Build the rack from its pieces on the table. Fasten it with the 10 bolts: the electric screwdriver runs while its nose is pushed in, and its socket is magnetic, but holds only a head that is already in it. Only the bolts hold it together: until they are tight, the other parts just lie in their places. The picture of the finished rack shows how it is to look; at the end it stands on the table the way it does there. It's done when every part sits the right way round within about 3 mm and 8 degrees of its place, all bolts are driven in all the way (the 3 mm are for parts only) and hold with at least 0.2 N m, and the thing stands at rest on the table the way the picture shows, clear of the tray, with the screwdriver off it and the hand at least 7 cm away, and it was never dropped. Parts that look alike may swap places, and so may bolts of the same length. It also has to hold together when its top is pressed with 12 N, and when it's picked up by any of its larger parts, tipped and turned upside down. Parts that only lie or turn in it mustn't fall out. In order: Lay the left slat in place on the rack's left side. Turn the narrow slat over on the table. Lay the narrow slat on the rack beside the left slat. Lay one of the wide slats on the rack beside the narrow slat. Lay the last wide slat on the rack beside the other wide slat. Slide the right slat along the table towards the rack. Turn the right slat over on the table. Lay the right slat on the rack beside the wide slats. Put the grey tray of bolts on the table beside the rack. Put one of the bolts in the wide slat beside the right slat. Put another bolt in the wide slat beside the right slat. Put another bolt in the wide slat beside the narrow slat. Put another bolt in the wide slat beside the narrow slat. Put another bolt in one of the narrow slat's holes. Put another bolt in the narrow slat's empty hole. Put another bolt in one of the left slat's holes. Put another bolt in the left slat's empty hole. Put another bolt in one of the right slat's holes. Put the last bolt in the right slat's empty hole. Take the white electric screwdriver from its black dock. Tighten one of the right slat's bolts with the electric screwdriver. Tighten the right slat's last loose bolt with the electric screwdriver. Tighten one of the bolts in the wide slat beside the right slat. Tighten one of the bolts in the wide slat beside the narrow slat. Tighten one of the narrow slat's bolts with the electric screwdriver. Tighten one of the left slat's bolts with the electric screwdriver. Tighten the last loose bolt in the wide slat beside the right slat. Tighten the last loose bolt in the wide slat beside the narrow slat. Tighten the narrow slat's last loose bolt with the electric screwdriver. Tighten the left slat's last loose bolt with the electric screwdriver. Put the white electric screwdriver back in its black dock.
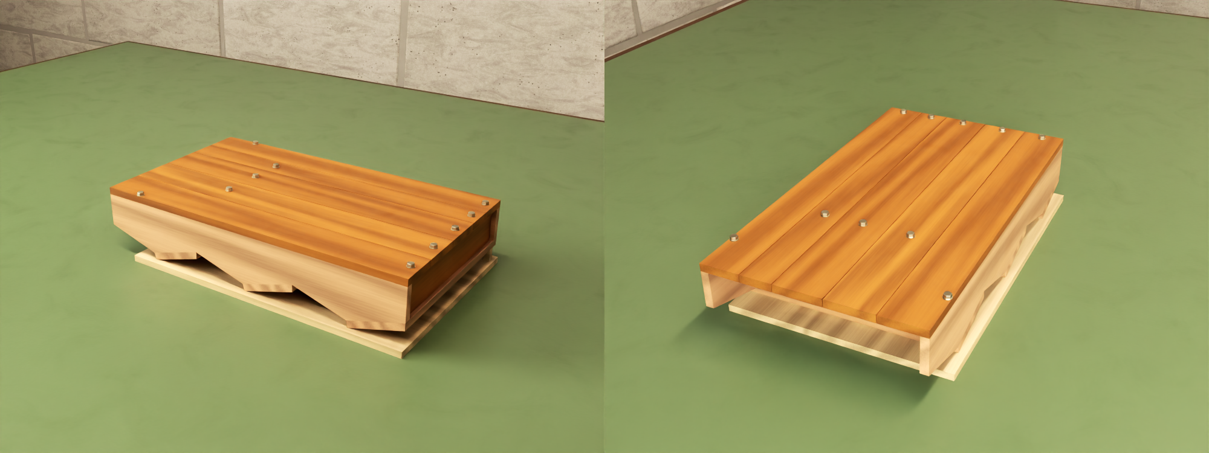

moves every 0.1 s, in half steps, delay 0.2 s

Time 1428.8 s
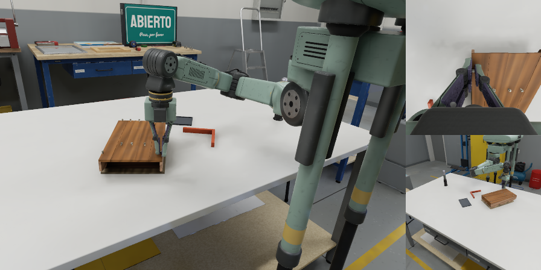C523 R474590435500600500400500492005e532556499

R500506500
hold
hold
hold
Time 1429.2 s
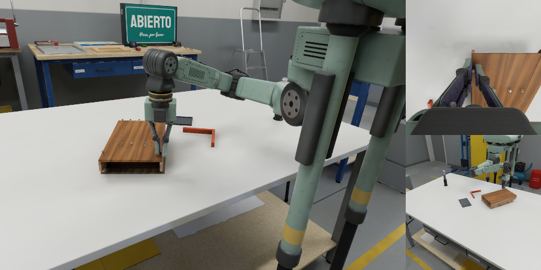C523 R474590435500600500400500492005e532556499

hold
hold
hold
hold
